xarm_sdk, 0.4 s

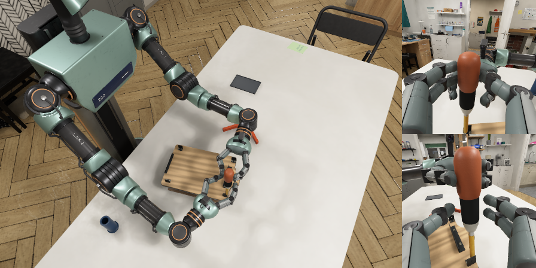R 679 -98 218, 19 98 -1, 98 -19 0, 43, tips 0 -31 145, 12 30 147, -12 30 146. L 680 -85 264, 16 -99 -2, -99 -16 0, 27, tips 0 22 145, 12 -23 146, -12 -23 146. Base. Camera 831 -444 1088, -32 46 -83, 86 51 -5
right.set_servo_cartesian([678.8, -97.9, 218.0, -165.9, -89.2, 65.1])
right.set_gripper_position(292)
right.move_thumb(0.0, -30.5, 145.2)
right.move_index(11.5, 29.8, 146.5)
right.move_middle(-11.5, 29.8, 146.3)
left.set_servo_cartesian([679.9, -84.5, 263.9, 167.6, -88.7, -68.3])
left.set_gripper_position(185)
left.move_thumb(0.0, 21.8, 144.6)
left.move_index(11.5, -22.8, 145.6)
left.move_middle(-11.5, -22.7, 145.9)
base.move(0.0, 0.0, 0.0)

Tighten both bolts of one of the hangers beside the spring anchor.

right.set_servo_cartesian([679.7, -97.6, 214.5, -194.6, -88.8, 93.8])
right.move_thumb(0.0, -30.6, 145.1)
right.move_index(11.5, 29.1, 146.5)
right.move_middle(-11.5, 29.6, 146.2)
left.set_servo_cartesian([680.8, -84.0, 260.2, 167.8, -88.7, -68.6])
left.set_gripper_position(83)
left.move_thumb(0.0, -9.0, 129.3)
left.move_index(11.5, 2.2, 135.9)
left.move_middle(-11.5, 2.3, 135.9)
base.move(0.0, 0.1, 0.0)
